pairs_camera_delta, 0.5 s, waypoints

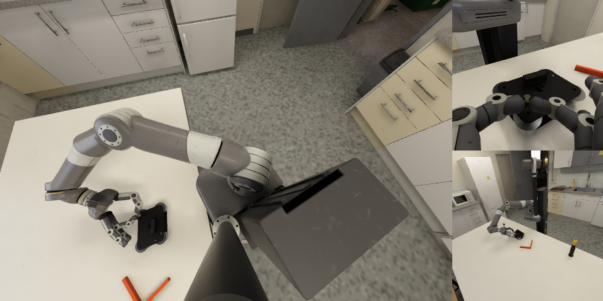R -362 265 618, 87 44 21, -35 87 -35, 7, tips 0 -17 158, 30 95 176, 0 13 160, -30 95 176. Base. Head -30 68. Camera 757, 0 -37 -93

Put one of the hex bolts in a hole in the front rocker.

position x=-1 y=+7 z=+7 rotation rx=+0.0 ry=+0.1 rz=+0.0 grip=-7 thumb thumb_x=+0 thumb_y=+4 thumb_z=-3 index index_x=+0 index_y=+0 index_z=+0 middle middle_x=+0 middle_y=-7 middle_z=-4 ring ring_x=+0 ring_y=+0 ring_z=+0 | base forward=+0 left=+0 turn_left=+0.0
